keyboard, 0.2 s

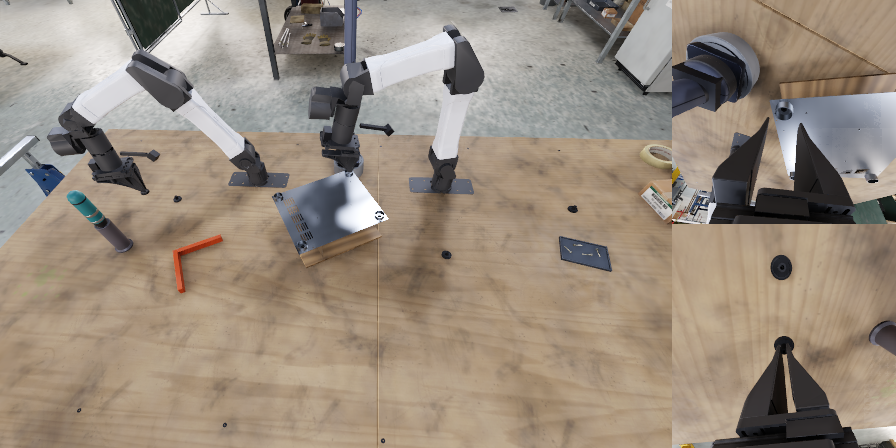R -626 663 692, -1 100 -10, 21 -9 -97, 7. L 18 598 698, -22 98 1, 11 4 -99, 38. Camera 719, -3 78 62, 100 4 0

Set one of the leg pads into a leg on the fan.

R> d26 r22 s13 k6 j3 x5 L> r11 s6 i3 q4 j3
